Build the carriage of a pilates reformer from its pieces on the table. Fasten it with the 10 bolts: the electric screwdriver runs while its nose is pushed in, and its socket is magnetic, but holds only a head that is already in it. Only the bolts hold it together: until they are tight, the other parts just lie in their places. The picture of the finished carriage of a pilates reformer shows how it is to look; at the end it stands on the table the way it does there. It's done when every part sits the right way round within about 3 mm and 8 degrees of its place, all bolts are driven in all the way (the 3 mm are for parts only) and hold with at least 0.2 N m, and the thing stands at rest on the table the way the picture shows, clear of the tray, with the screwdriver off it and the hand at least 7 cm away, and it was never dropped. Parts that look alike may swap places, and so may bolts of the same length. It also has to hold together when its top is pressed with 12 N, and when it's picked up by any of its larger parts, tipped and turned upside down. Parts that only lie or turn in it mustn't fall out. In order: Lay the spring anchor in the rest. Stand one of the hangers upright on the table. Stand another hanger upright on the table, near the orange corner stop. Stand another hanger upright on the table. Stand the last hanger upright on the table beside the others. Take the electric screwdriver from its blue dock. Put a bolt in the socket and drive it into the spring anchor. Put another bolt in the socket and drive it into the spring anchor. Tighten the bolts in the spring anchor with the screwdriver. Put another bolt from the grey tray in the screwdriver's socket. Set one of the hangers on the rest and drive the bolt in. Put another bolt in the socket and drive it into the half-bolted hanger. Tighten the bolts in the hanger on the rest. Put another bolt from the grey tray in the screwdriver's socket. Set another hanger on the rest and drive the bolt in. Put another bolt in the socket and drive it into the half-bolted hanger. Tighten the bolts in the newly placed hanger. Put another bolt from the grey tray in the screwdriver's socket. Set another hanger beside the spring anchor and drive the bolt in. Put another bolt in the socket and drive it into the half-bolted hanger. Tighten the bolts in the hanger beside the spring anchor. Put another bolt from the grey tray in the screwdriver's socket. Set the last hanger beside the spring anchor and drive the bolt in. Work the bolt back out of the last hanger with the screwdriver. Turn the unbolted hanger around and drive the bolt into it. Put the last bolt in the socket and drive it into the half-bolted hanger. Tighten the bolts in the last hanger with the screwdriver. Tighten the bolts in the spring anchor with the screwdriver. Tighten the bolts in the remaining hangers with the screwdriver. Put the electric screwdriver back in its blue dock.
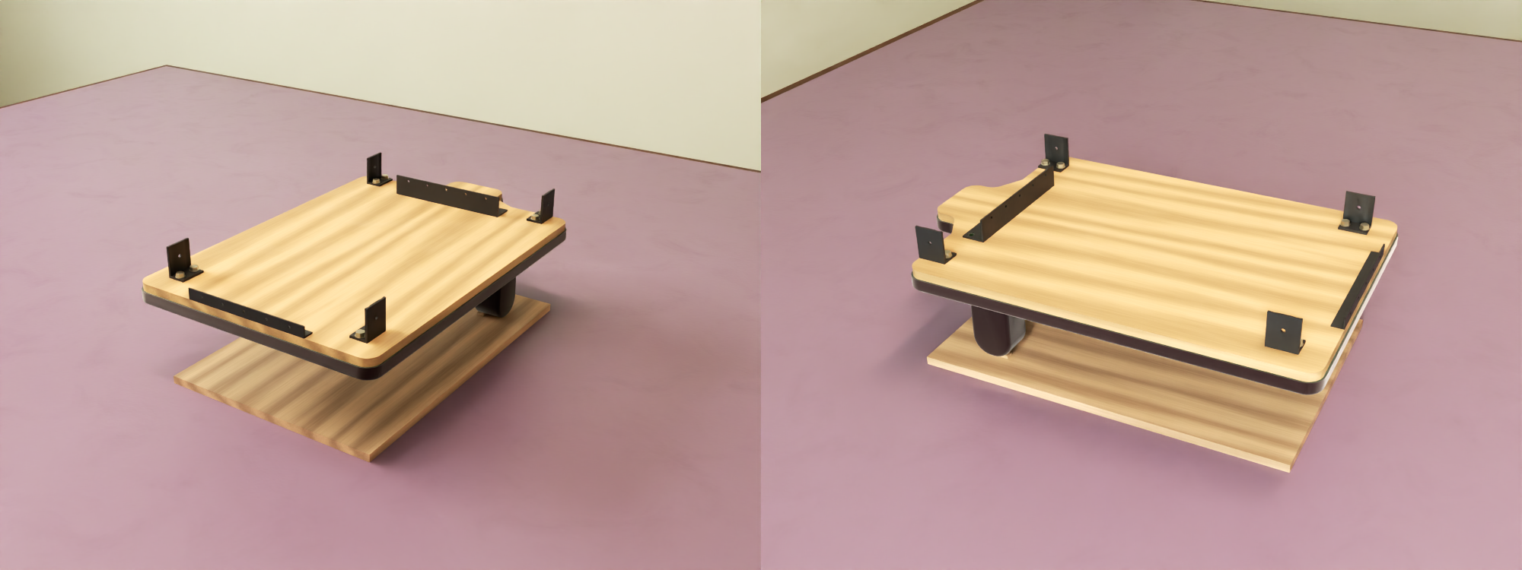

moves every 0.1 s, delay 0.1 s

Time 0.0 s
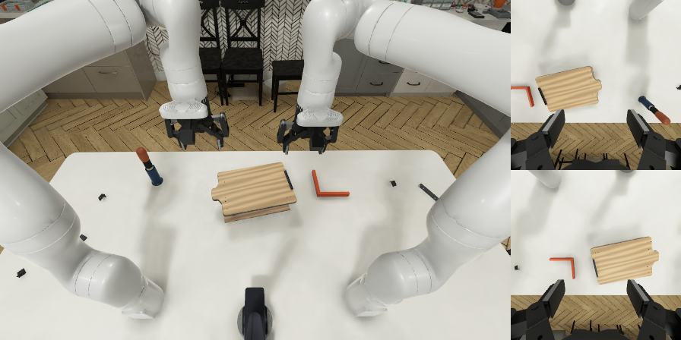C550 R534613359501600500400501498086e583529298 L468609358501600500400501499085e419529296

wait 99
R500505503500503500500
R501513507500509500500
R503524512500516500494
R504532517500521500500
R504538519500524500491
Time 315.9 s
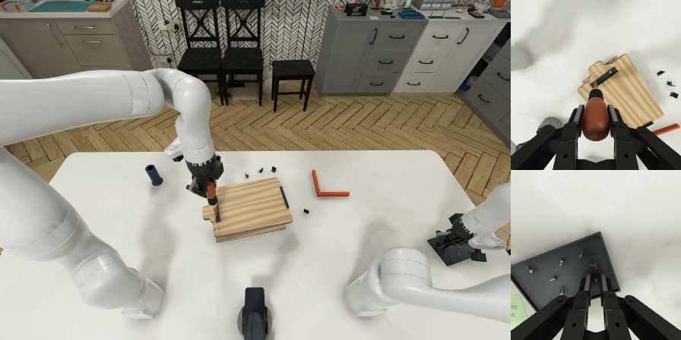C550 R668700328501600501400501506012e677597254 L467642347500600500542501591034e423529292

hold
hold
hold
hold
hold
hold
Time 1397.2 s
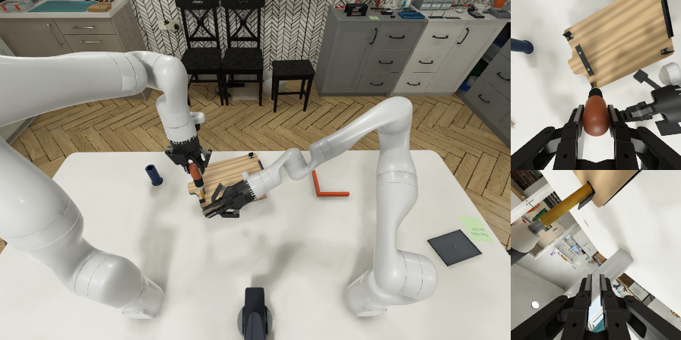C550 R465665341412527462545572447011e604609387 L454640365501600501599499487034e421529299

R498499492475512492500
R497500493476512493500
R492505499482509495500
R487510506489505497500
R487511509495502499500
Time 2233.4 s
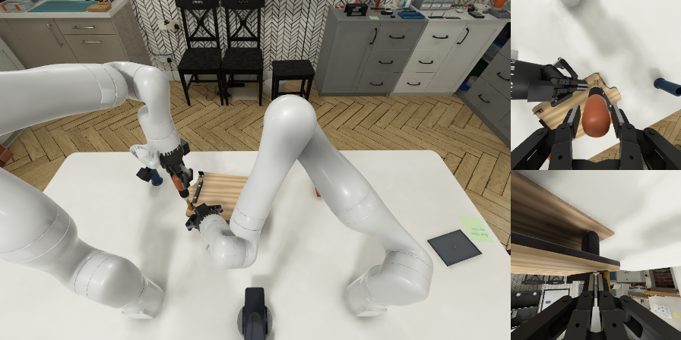C550 R453677349454558567418501443004e517568334 L445642355500600498420501560046e419528290

hold
hold
hold
hold
hold
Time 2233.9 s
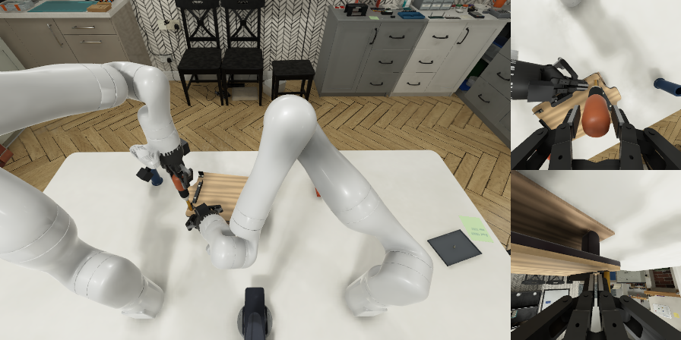C550 R453677349454558567418501443004e517568334 L445642355500600498420501560046e419528290

hold
hold
hold
hold
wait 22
L500500500500501500504
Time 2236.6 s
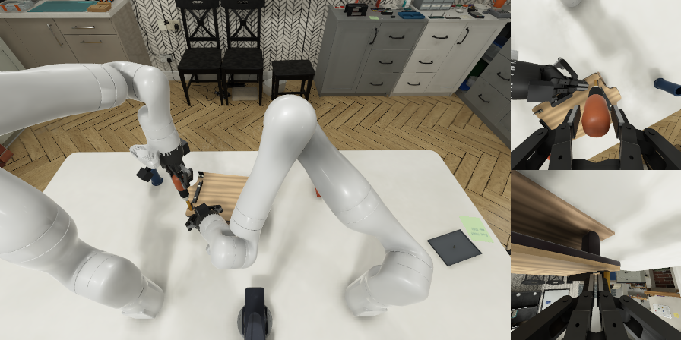C550 R453677349454558567418501443004e517568334 L445642355500600498420501560046e419528290

L499501500500508500500
L499501499500517499500
L499501499500523499500
L500500500500524500500
L500500500500524500500
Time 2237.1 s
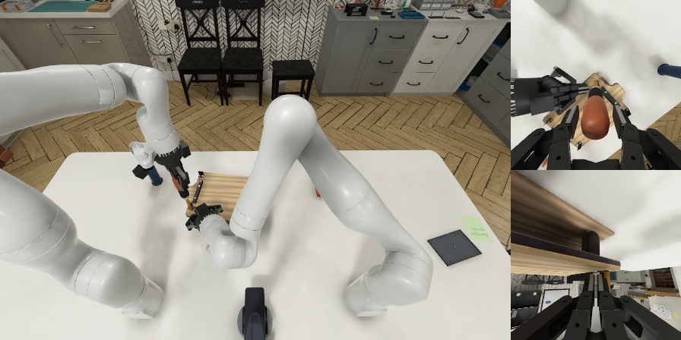C550 R453677349454558567418501443004e517568334 L445642354500600498434501575050e419528289

L500501499500524500500
L499501499500524500500
L499500499500524500500
L499499499500524499500
L500500500500524499500
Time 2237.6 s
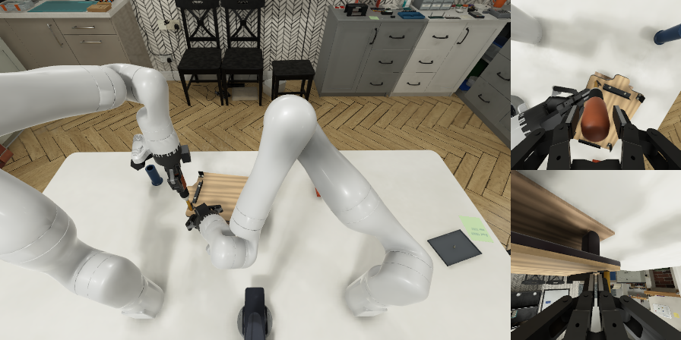C550 R453677349454558567418501443004e517568334 L444642354500600498478502598050e418528289

L500500501500523500500
L500500500500523500500
L500500500500524500500
L500500500500524500500
L500500501500524500500
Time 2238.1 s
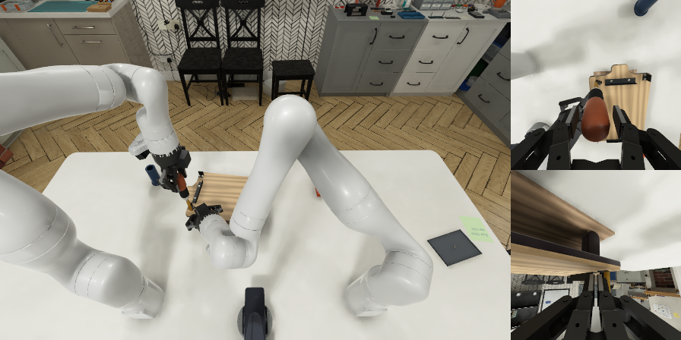C550 R453677349454558567418501443004e517568334 L444642354500600498523502597050e418528289

L500500500501524500500
L500500500500524500500
L500500500500524500500
L500500500500523500500
L500500500500523499500
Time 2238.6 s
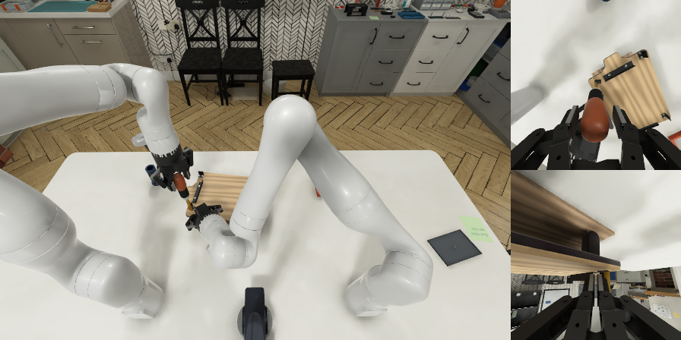C550 R453677349454558567418501443004e517568334 L443642354499600499563502578050e418528289

L500500500500524499500
L500500501500524500500
L500500500500524500500
L500500499500524500500
L500500499500524500500
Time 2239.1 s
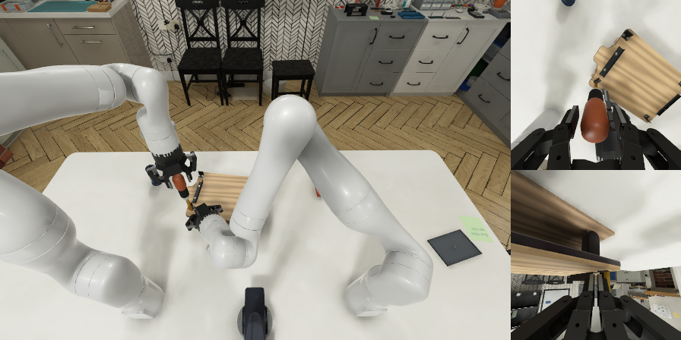C550 R453677349454558567418501443004e517568334 L443642355499600499591501542050e418528289

L500500500500524500500
L500500501500523500500
L500500500500523499500
L500499500500524499500
L499499500500524500500
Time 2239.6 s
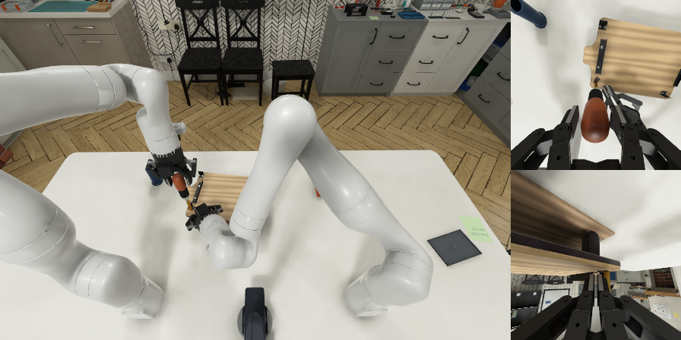C550 R453677349454558567418501443004e517568334 L443642355500600499600500499050e418528289

L500500500500524500500
L500501500500524500500
L500500500500524500500
L500500500500523500500
L500500500500523499500
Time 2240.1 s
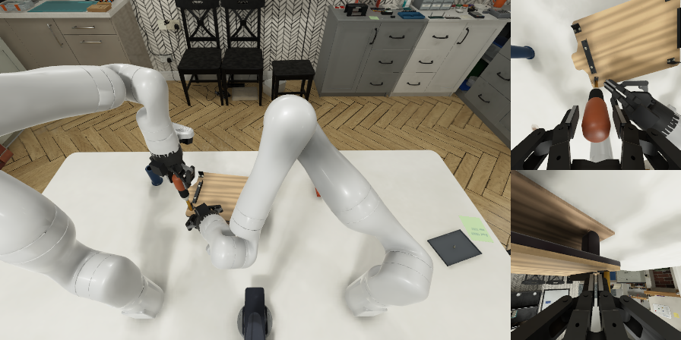C550 R453677349454558567418501443004e517568334 L443642355499600500590501455050e418528289

L500500500500524499500
L500499500500524500500
L500500500500524500500
L500500500500524500500
L500500500500524500500
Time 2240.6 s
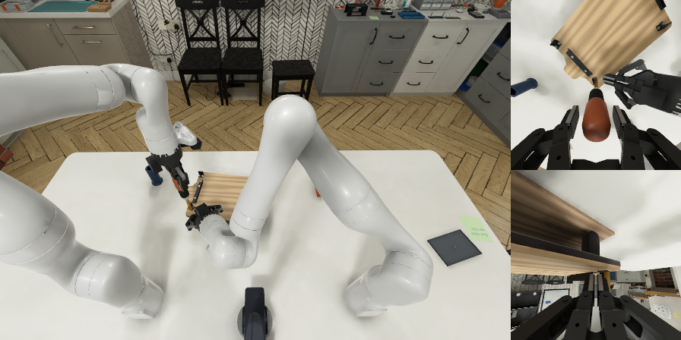C550 R453677349454558567418501443004e517568334 L444642356500600500561500421050e418528289

L500500500500524500500
L500500500500523500500
L500500500500523500500
L500500500500524500500
L500500500500524500500
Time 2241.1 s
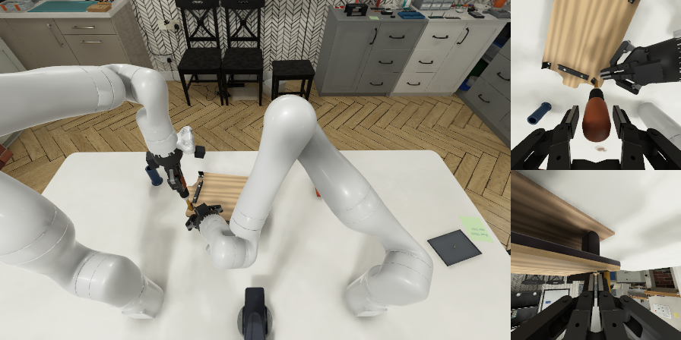C550 R453677349454558567418501443004e517568334 L444642356500600500521500402050e418528289

L500500500500524500500
L500500500499524500500
L500501500499524500500
L500501500500524499500
L500500500500524499500
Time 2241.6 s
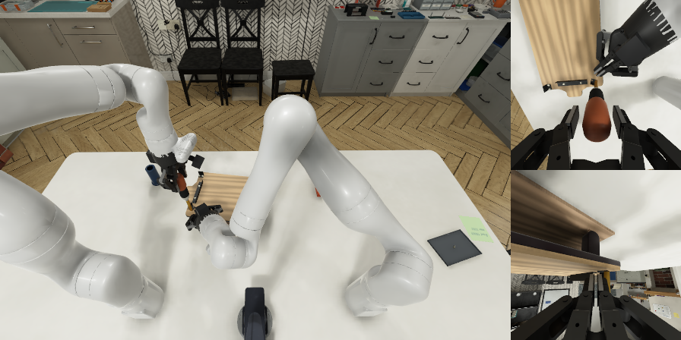C550 R453677349454558567418501443004e517568334 L445642356500600500476500403050e418528289

L500499500500523500500
L500500500500523500500
L500500500500524500500
L500500500500524500500
L500500500500524500500
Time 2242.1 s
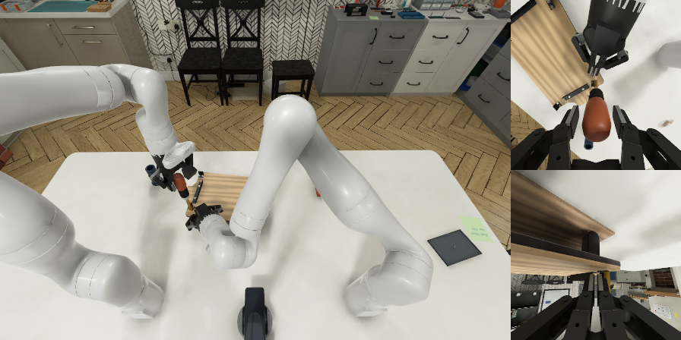C550 R453677349454558567418501443004e517568334 L445642355501600500436500423050e418528289

L500500500500524500500
L500500500500524500500
L500500500500524500500
L500500500500523500500
L500500500500523500500
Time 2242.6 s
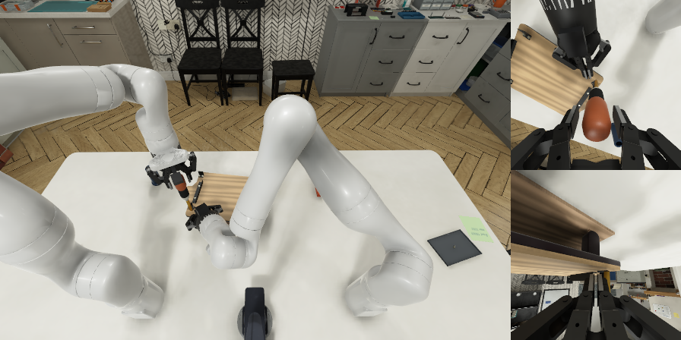C550 R453677349454558567418501443004e517568334 L445642355501600500409501458050e418528289

L500500500500524500500
L500500500500524500500
L500500500500524500500
L500500500500523500500
L500500500500516500500
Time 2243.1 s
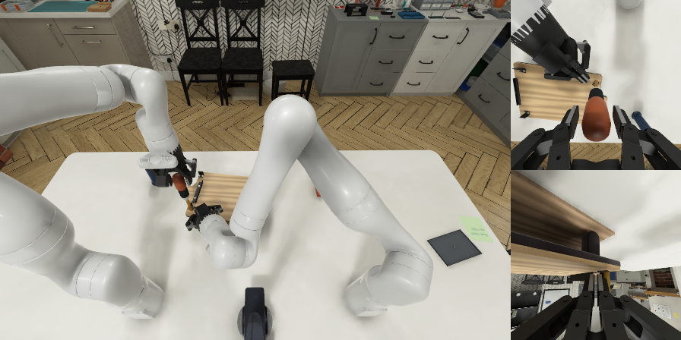C550 R453677349454558567418501443004e517568334 L445642355501600499400501502050e418528289

hold
hold
hold
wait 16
L499499500
hold
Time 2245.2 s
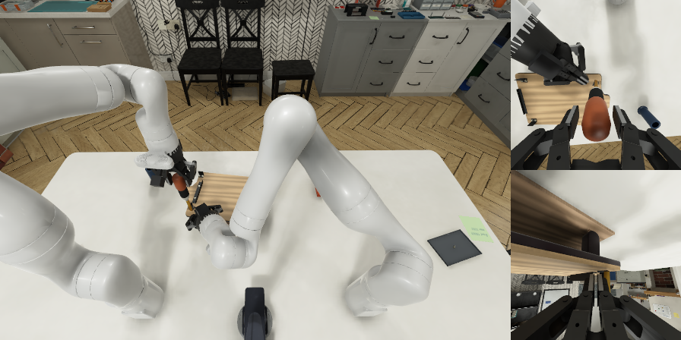C550 R453677349454558567418501443004e517568334 L445642355501600499401501511050e418528289

L500500500500500500460
L500500500499500500460
L500500499499500500460
L500500500500500500500
hold
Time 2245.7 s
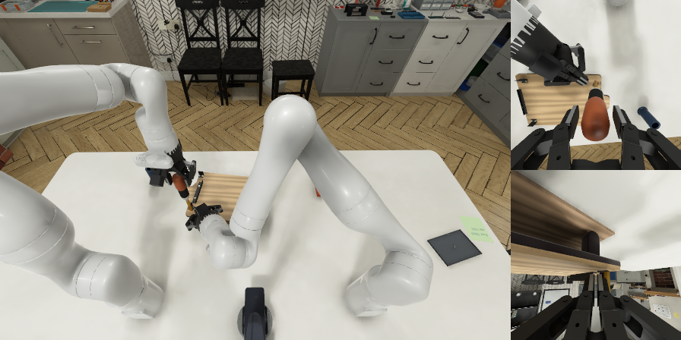C550 R453677349454558567418501443004e517568334 L445642354501600498401501511050e418528289

hold
L500500500500500500460
L500500500500500500490
L500500500500500500490
L500500500500500500490
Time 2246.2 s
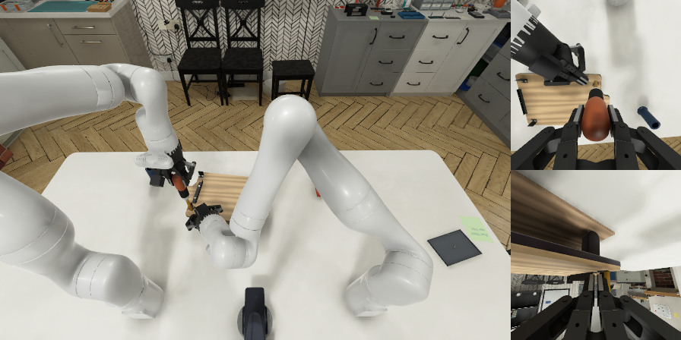C550 R453677349454558567418501443004e517568334 L445642354501600499401501511034e418528289

hold
hold
hold
hold
hold
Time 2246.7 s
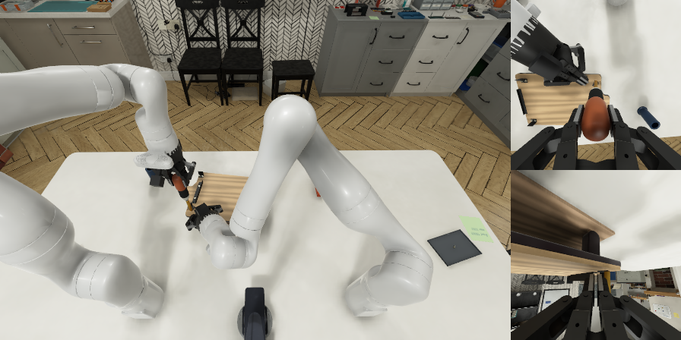C550 R453677349454558567418501443004e517568334 L445642354501600499401501511034e418528289

hold
hold
hold
hold
hold
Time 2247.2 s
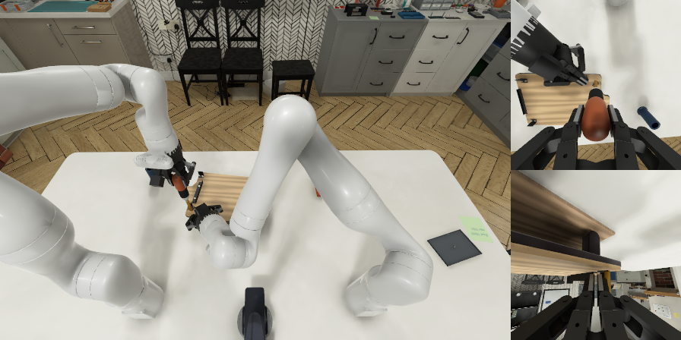C550 R453677349454558567418501443004e517568334 L445642354501600499401501511034e418528289

hold
hold
hold
hold
hold
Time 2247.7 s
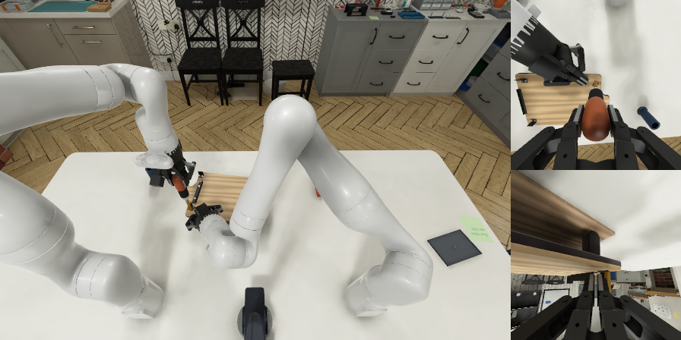C550 R453677349454558567418501443004e517568334 L445642354501600499401501511034e418528289

hold
hold
hold
hold
hold
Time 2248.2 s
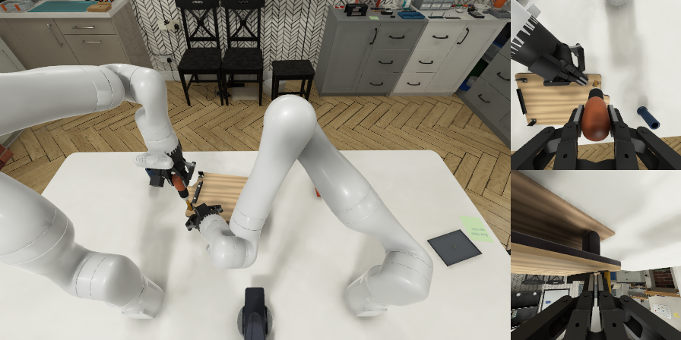C550 R453677349454558567418501443004e517568334 L445642354501600499401501511034e418528289

hold
hold
hold
hold
hold
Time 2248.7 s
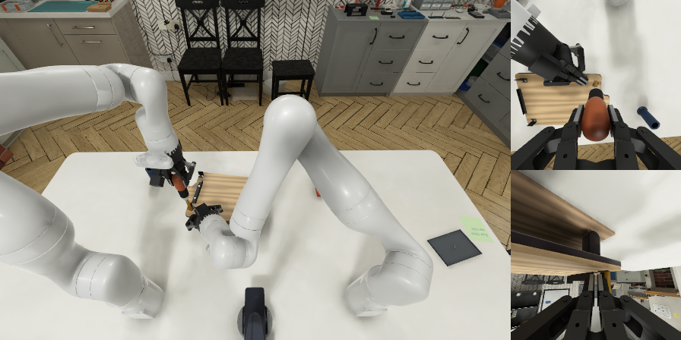C550 R453677349454558567418501443004e517568334 L445642354501600499401501511034e418528289

hold
hold
hold
hold
hold
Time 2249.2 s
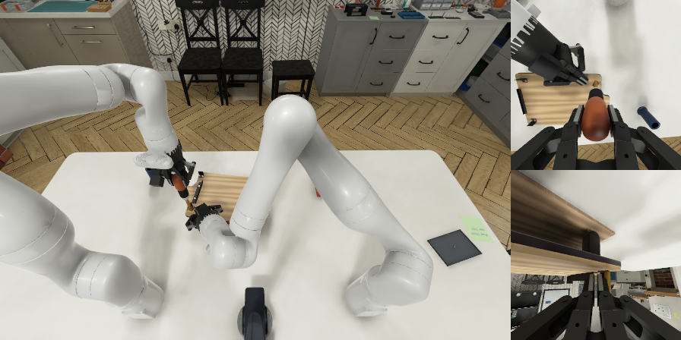C550 R453677349454558567418501443004e517568334 L445642354501600499401501511034e418528289

hold
hold
hold
hold
hold
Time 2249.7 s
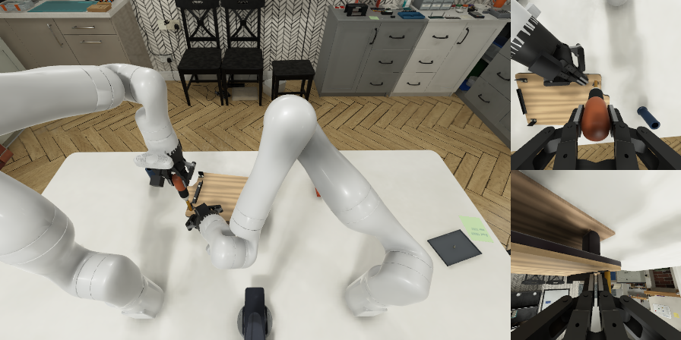C550 R453677349454558567418501443004e517568334 L445642354501600499401501511034e418528289

hold
hold
hold
hold
hold
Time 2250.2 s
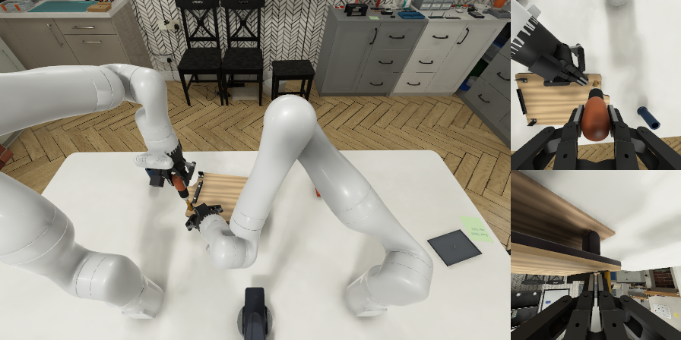C550 R453677349454558567418501443004e517568334 L445642354501600499401501511034e418528289

hold
hold
hold
hold
hold
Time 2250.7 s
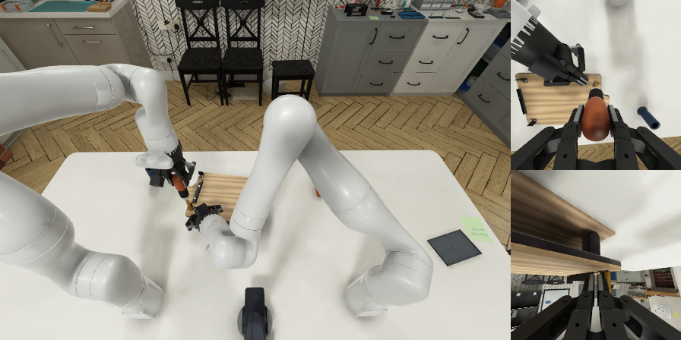C550 R453677349454558567418501443004e517568334 L445642354501600499401501511034e418528289

hold
hold
hold
hold
hold
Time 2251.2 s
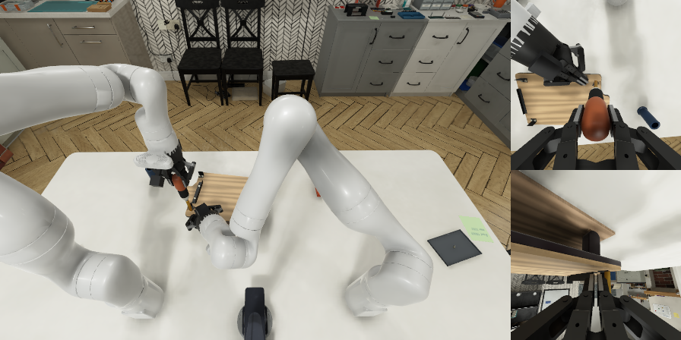C550 R453677349454558567418501443004e517568334 L445642354501600499401501511034e418528289

hold
hold
hold
hold
hold
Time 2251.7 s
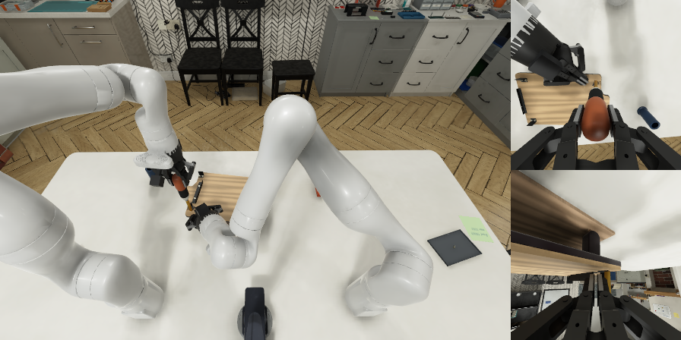C550 R453677349454558567418501443004e517568334 L445642354501600499401501511034e418528289

hold
hold
hold
hold
hold
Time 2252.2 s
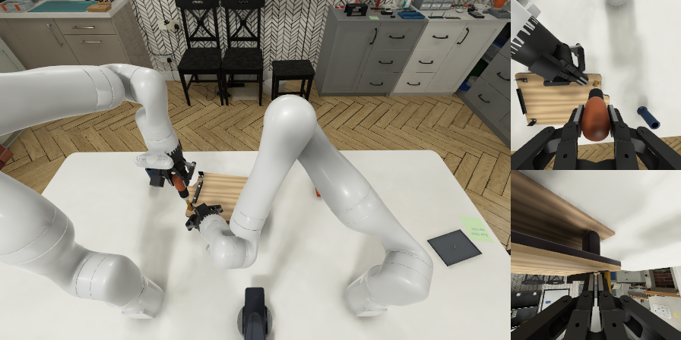C550 R453677349454558567418501443004e517568334 L445642354501600499401501511034e418528289

hold
hold
hold
hold
hold
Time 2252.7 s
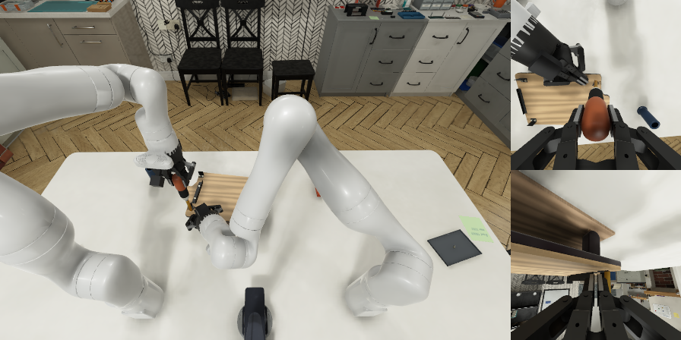C550 R453677349454558567418501443004e517568334 L445642354501600499401501511034e418528289

hold
hold
hold
hold
hold
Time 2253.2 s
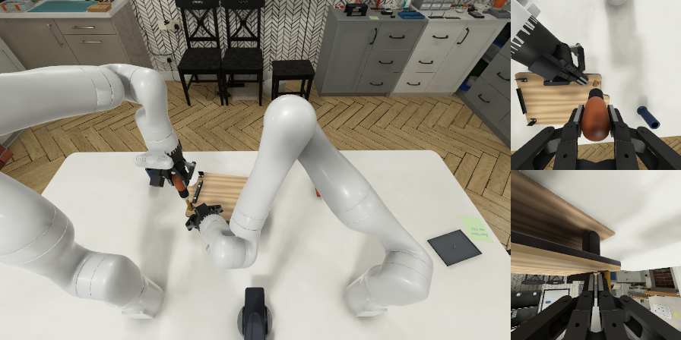C550 R453677349454558567418501443004e517568334 L445642354500600499401501511034e418528289

hold
hold
hold
hold
hold
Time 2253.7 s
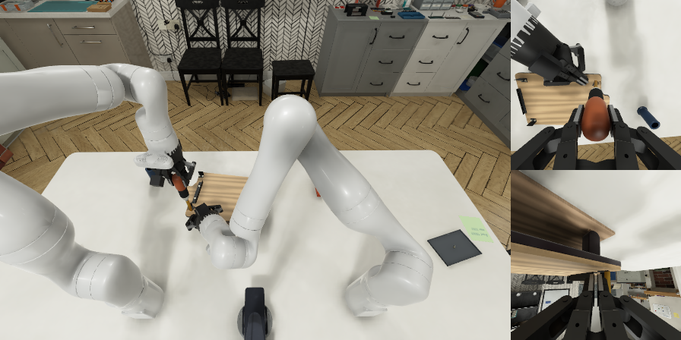C550 R453677349454558567418501443004e517568334 L445642354501600499401501511034e418528289

hold
hold
hold
hold
hold
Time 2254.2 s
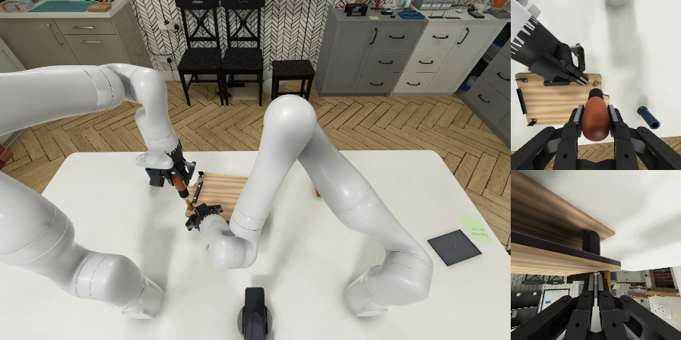C550 R453677349454558567418501443004e517568334 L445642354501600499401501511034e418528289

hold
hold
hold
hold
hold
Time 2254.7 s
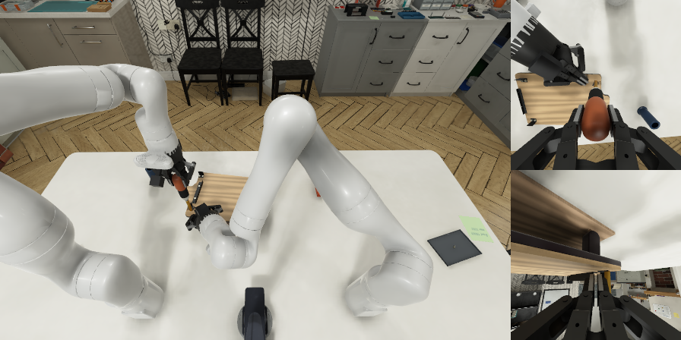C550 R453677349454558567418501443004e517568334 L445642354501600499401501511034e418528289

hold
hold
hold
hold
hold
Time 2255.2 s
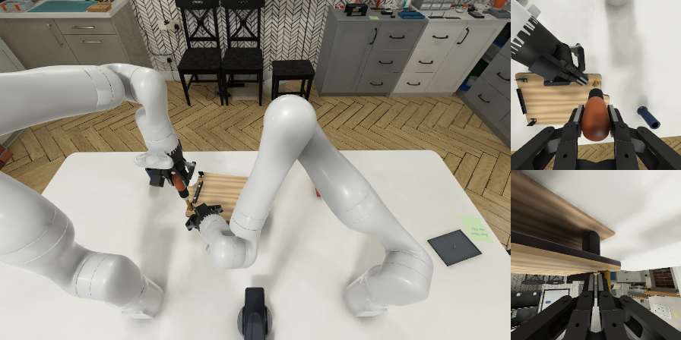C550 R453677349454558567418501443004e517568334 L445642354501600499401501511034e418528289

hold
hold
hold
hold
hold
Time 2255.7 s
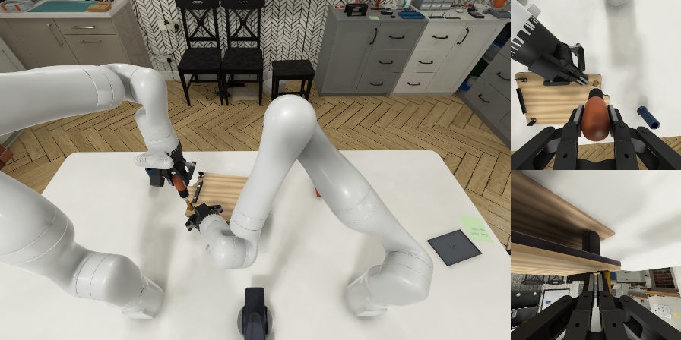C550 R453677349454558567418501443004e517568334 L445642354501600499401501511034e418528289

hold
hold
hold
hold
hold
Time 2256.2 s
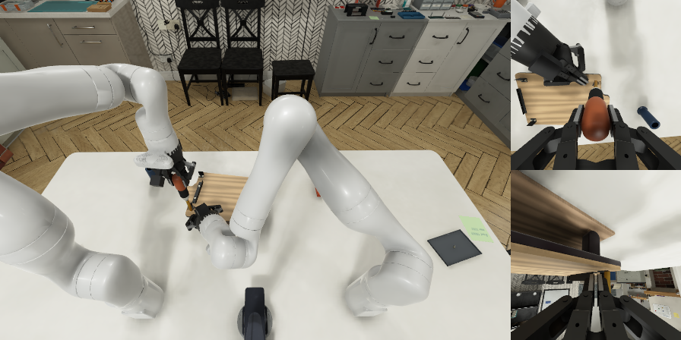C550 R453677349454558567418501443004e517568334 L445642354501600499401501511034e418528289

hold
hold
R500501500
R500502500
R499503500
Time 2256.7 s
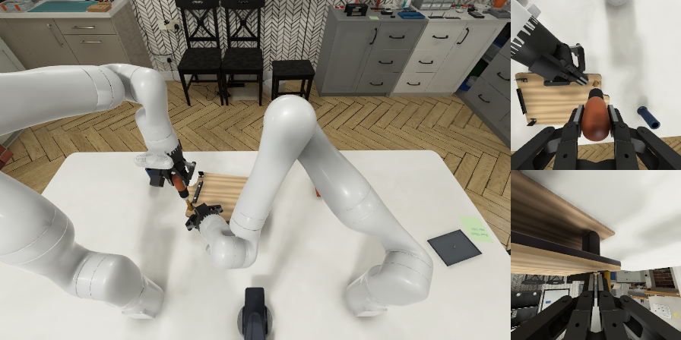C550 R453678349454558567418501443004e517568334 L445642354501600499401501511034e418528289

R499503500
R499503500
R500502500
R500501500
hold
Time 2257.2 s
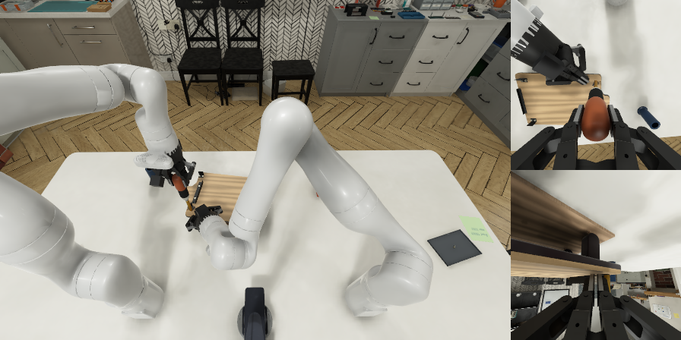C550 R453679349454558567418501443004e516569335 L445642354501600499401501511034e418528289

hold
hold
hold
hold
hold
